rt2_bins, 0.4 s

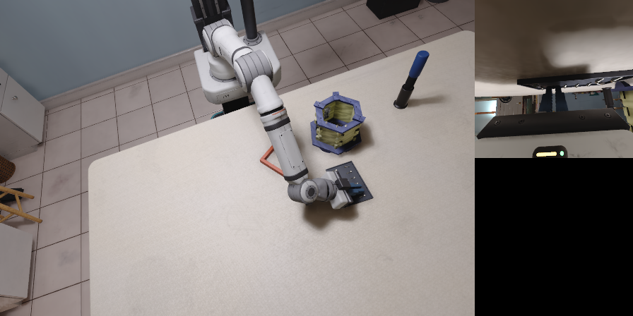R 733 283 18, 0 85 -53, -100 0 -1, 6. Base. Camera 1062 -42 937, -53 -2 -85, 23 96 -17

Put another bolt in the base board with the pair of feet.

0 117 127 148 108 129 128 255 128 128 128
